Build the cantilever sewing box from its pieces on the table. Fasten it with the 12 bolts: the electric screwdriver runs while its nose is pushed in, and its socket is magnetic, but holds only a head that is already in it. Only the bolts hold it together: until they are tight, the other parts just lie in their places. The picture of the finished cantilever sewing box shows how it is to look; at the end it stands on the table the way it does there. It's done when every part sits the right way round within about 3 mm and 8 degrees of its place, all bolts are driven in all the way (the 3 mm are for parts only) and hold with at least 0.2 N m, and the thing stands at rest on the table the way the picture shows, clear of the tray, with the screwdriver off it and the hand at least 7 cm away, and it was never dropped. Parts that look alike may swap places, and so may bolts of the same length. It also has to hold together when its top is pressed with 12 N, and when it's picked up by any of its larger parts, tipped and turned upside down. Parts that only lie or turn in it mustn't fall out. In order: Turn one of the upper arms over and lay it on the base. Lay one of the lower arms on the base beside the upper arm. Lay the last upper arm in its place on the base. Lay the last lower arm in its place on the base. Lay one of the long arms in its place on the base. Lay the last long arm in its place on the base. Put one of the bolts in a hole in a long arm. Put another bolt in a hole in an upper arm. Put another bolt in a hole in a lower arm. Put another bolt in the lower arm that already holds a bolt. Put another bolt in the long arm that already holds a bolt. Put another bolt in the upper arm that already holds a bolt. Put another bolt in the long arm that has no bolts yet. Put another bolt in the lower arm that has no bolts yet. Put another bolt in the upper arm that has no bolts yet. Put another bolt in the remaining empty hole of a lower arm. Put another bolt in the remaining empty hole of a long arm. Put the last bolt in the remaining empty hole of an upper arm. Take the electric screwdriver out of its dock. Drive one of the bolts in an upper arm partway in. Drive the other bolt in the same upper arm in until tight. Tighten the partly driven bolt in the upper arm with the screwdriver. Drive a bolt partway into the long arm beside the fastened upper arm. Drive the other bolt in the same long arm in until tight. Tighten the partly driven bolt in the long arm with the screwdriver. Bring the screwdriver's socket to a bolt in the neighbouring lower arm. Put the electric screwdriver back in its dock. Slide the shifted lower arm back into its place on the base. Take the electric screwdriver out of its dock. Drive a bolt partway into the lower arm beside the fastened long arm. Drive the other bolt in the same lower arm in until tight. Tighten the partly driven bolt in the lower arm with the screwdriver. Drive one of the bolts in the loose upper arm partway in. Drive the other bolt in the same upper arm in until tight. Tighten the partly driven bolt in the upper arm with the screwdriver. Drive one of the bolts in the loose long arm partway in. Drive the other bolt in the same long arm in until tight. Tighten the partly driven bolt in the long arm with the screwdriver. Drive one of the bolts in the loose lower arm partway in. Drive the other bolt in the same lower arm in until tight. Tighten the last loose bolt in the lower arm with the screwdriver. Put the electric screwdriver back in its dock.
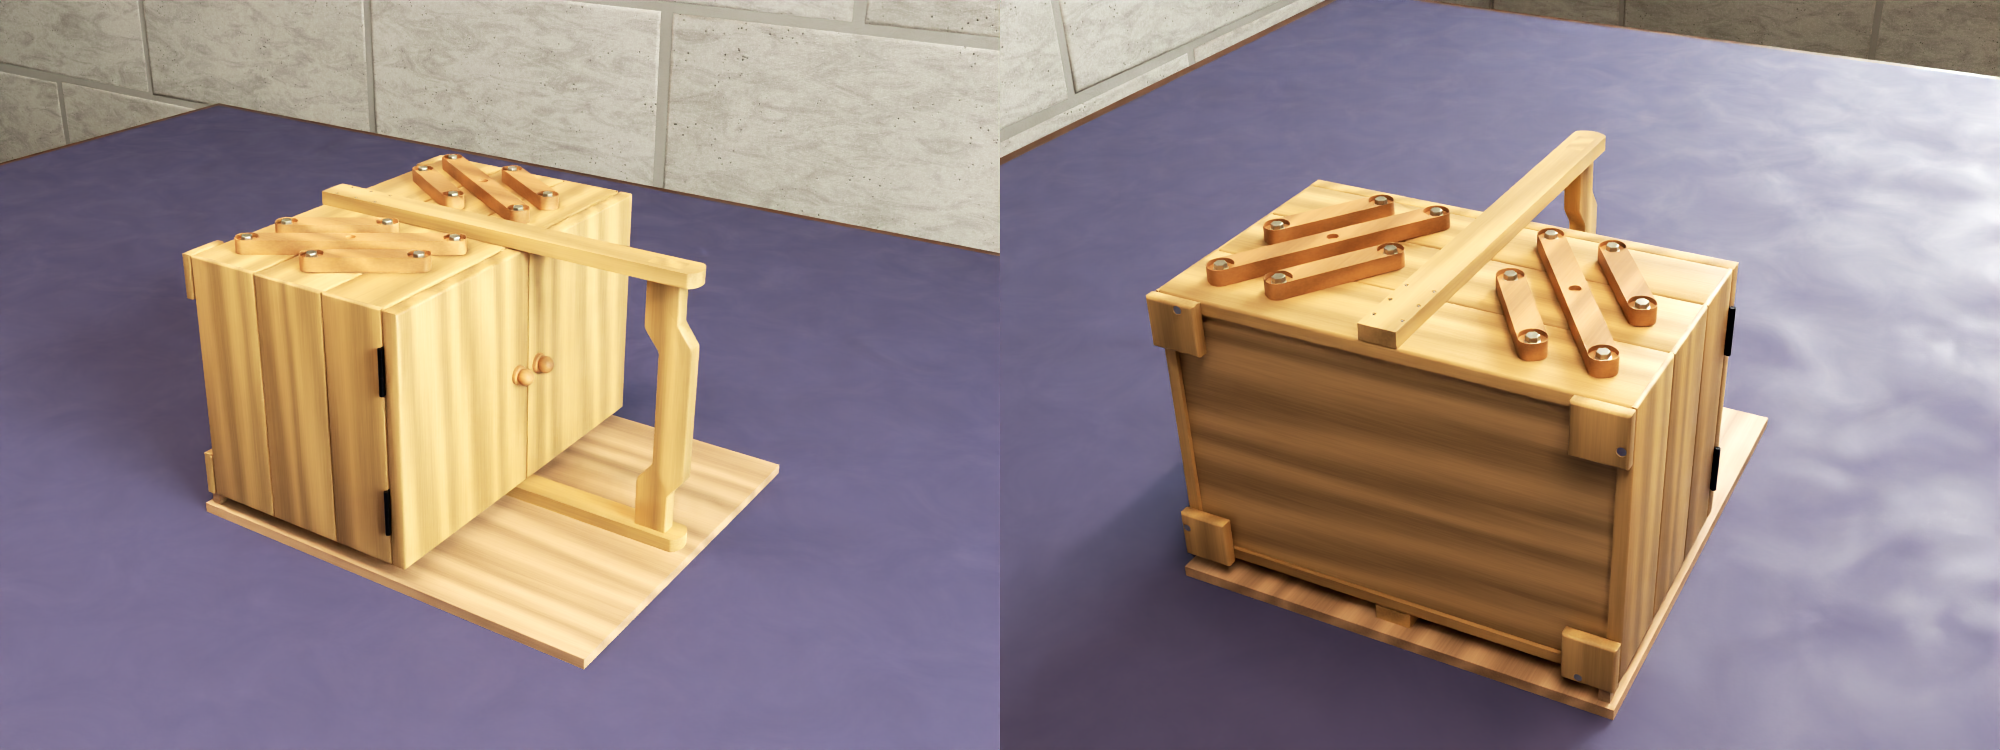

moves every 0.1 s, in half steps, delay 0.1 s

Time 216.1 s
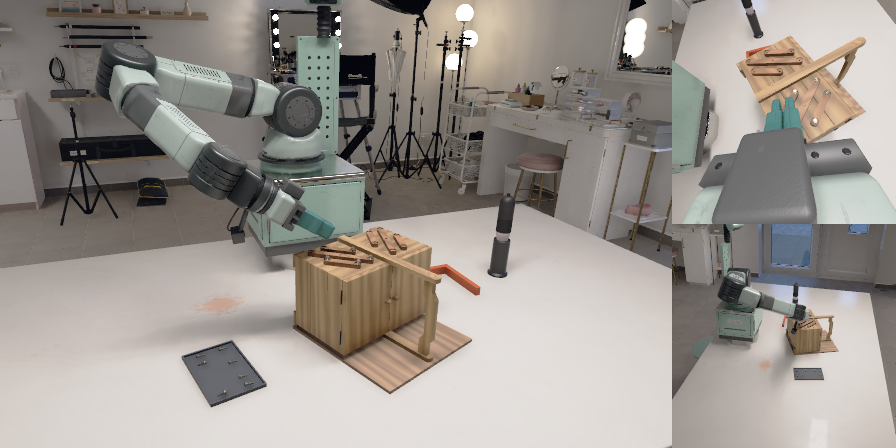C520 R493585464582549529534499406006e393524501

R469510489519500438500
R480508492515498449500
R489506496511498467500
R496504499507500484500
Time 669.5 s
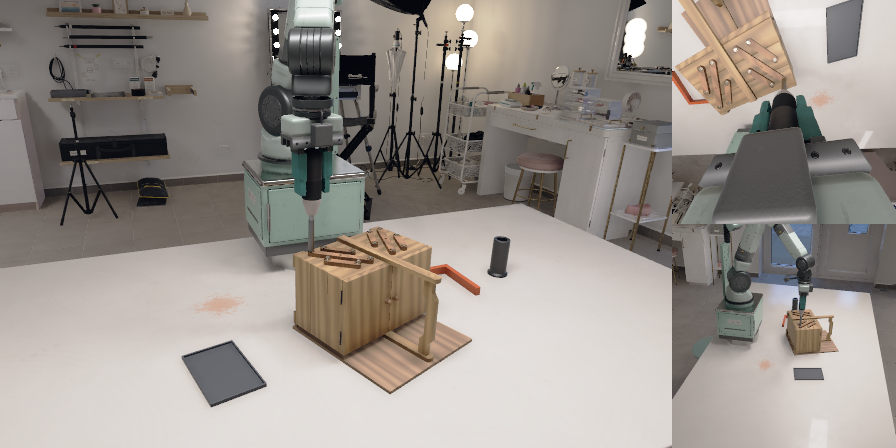C520 R487565461500600500413500451035e487454523

R500508498
hold
hold
hold
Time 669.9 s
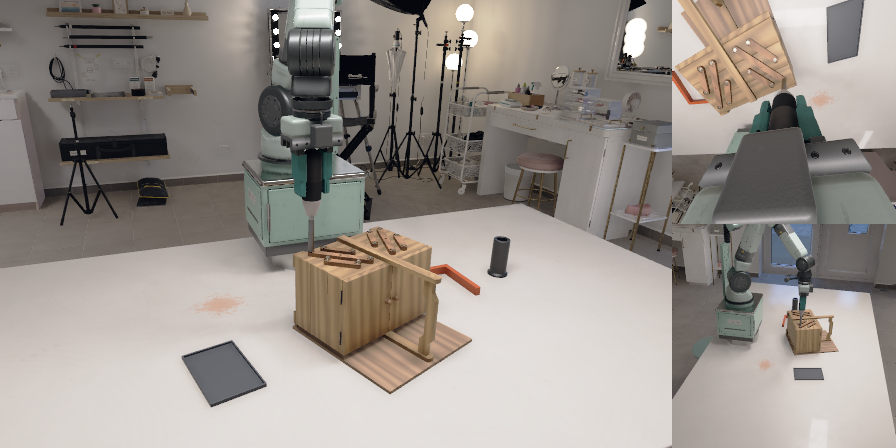C520 R486565460500600501413501451035e487454523

hold
R500506500
hold
hold
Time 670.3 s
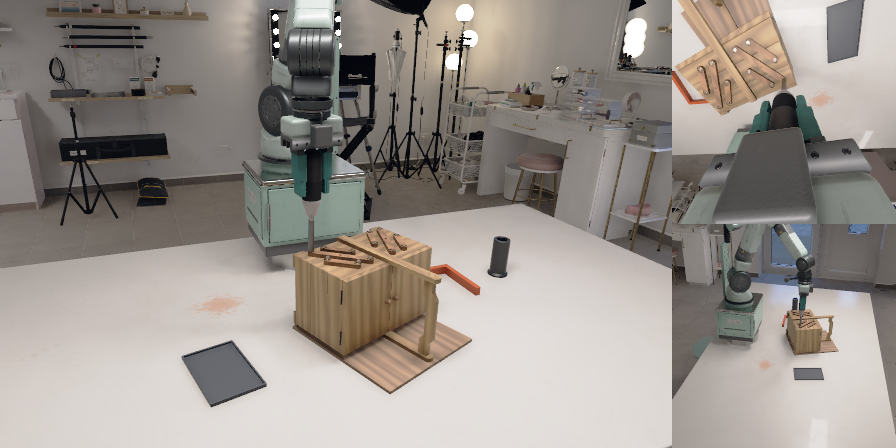C520 R486565460500600501413501451035e487454523

R500506500
hold
hold
hold
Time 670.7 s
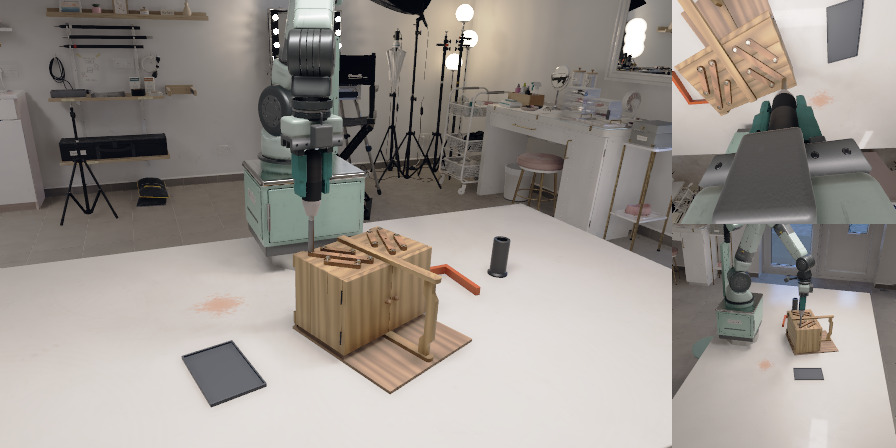C520 R486565460500600500413500451035e487454523

hold
R500506500
hold
hold
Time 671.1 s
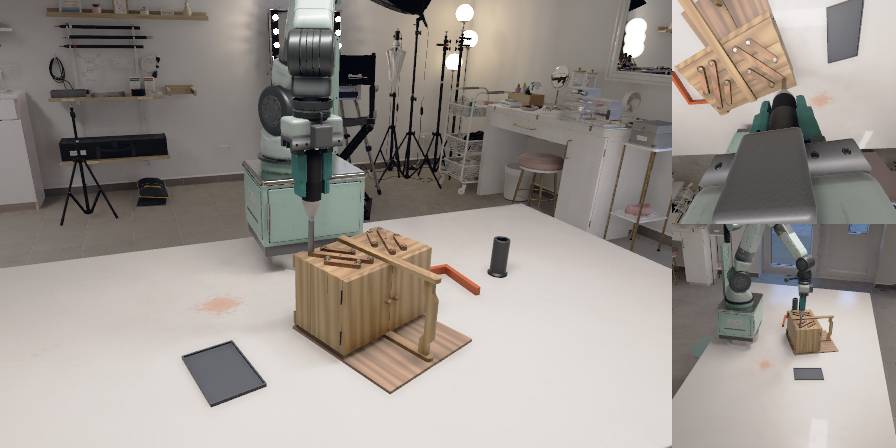C520 R486565460500600500413500451035e487454523

R500508500
hold
hold
hold
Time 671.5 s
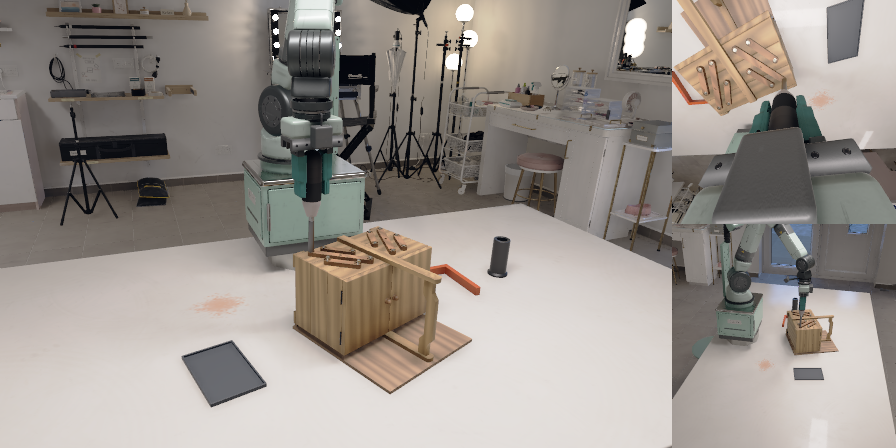C520 R486566461500600500413500451035e487454523

hold
hold
R500506498
hold
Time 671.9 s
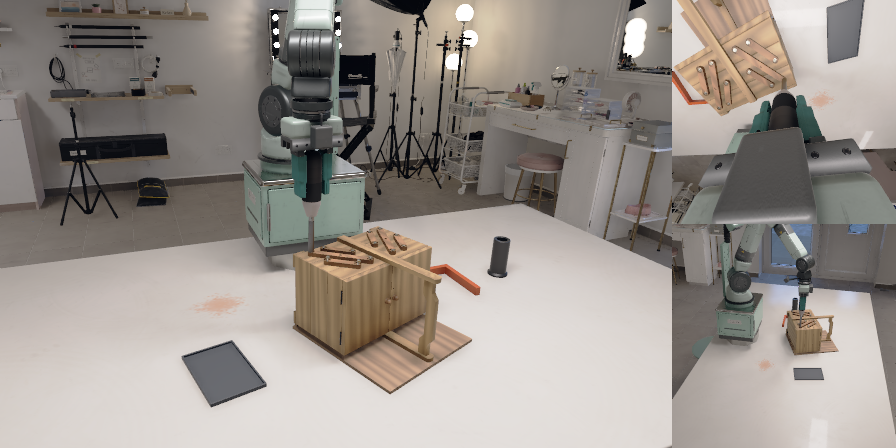C520 R486566461500600500413500451035e487454523

hold
R500508500
hold
hold
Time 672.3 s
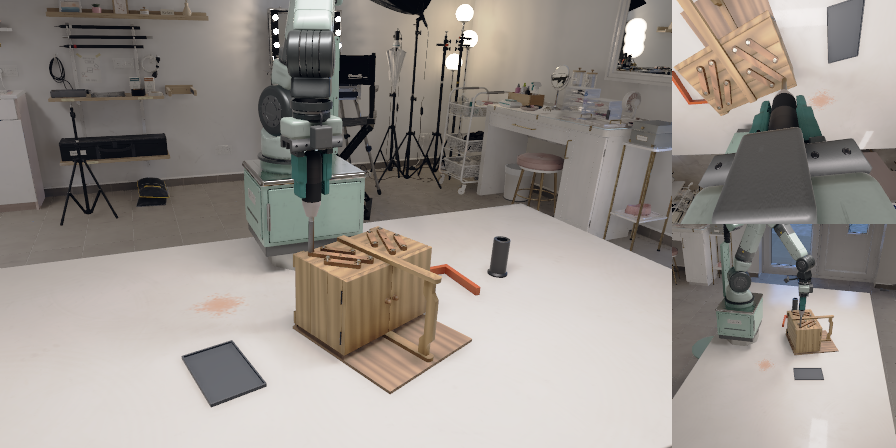C520 R486566460501600500413501451035e488454522

hold
hold
hold
hold
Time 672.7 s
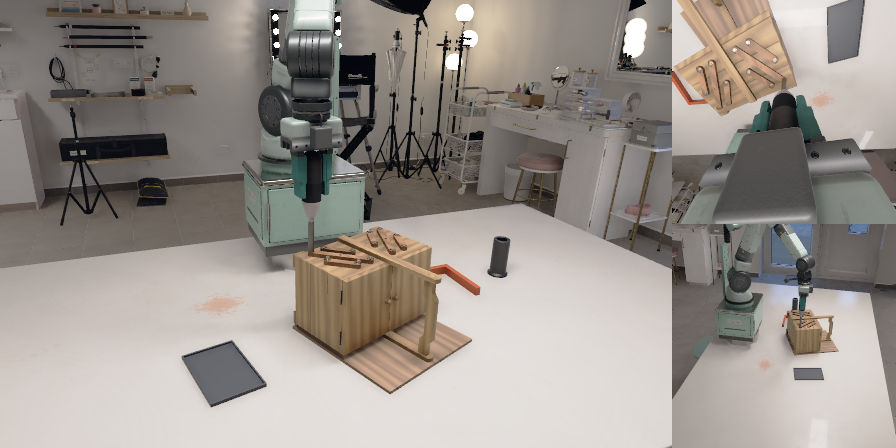C520 R486566460500600500413501451035e488454522

hold
hold
R500508500
hold
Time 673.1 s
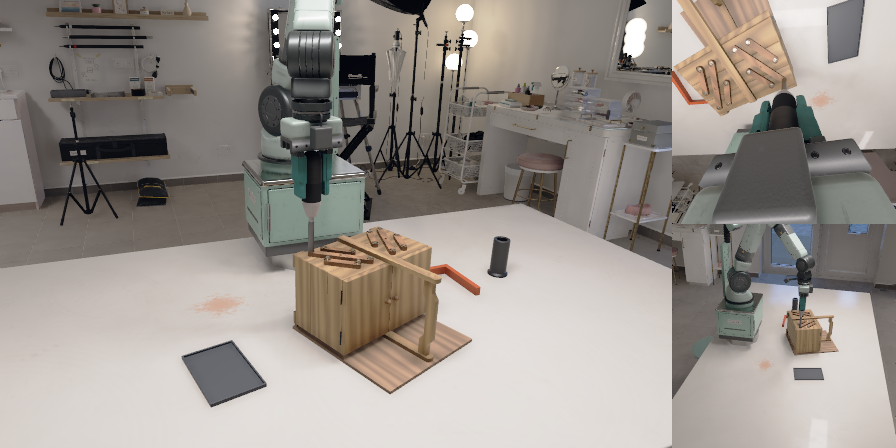C520 R486566460501600500413501451035e487454522

hold
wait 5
R500506500
R500498500
R500488500
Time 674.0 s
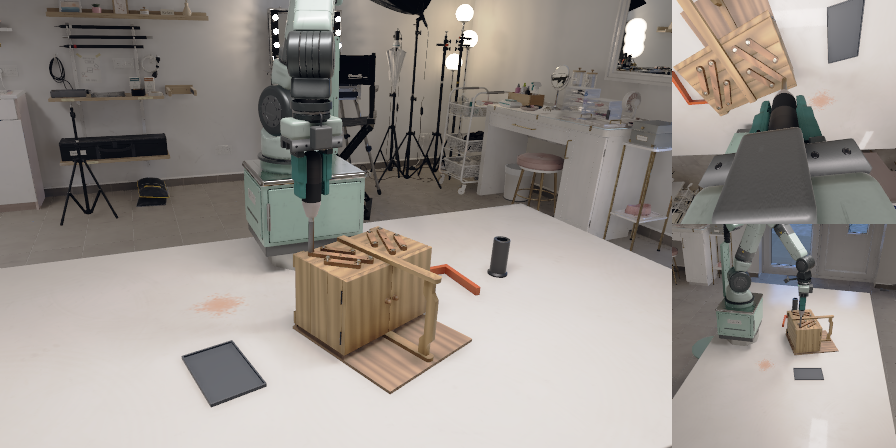C520 R486566461500600500413501451035e487454522

R502476498
R509468494
R528476488
R551490478
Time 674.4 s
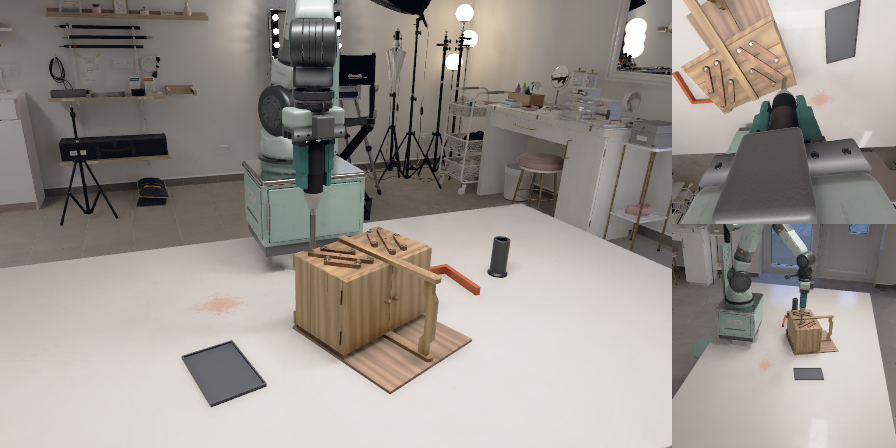C520 R488561460500600500413500451035e486453525

R575496471
R591498467
R592498471
R582498480
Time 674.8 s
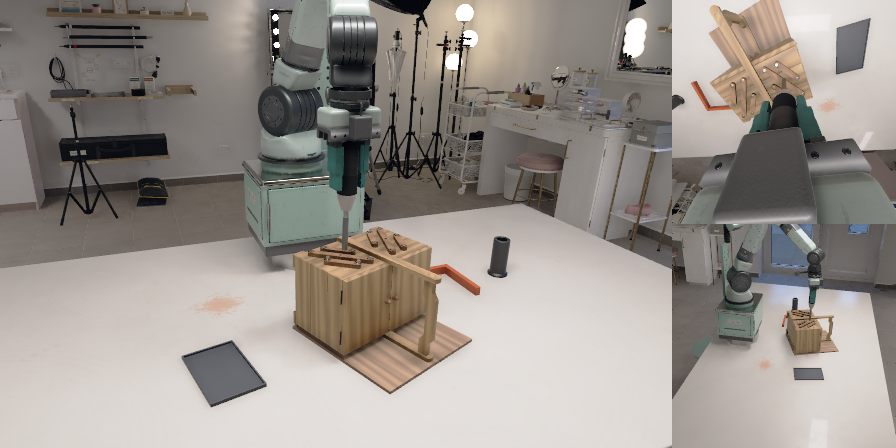C520 R504560453500600500413500451035e493456521

R557498487
R531498493
hold
hold
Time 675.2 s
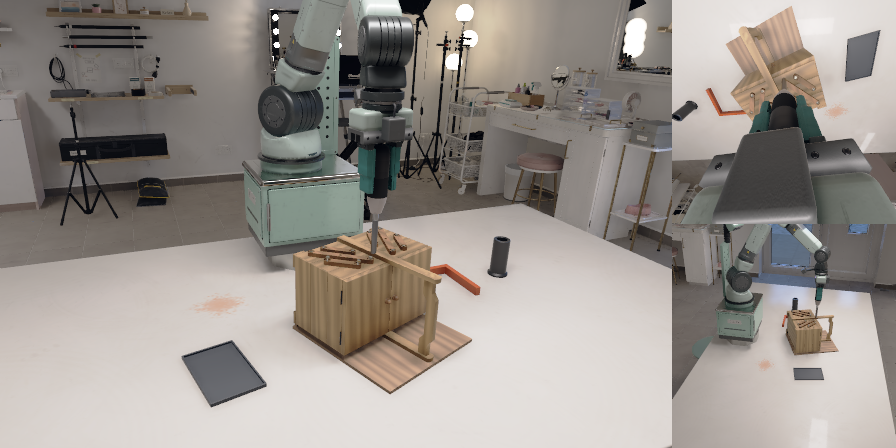C520 R515560451500600500413500451035e499459519

hold
R500498500
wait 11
R498500502
R497504507
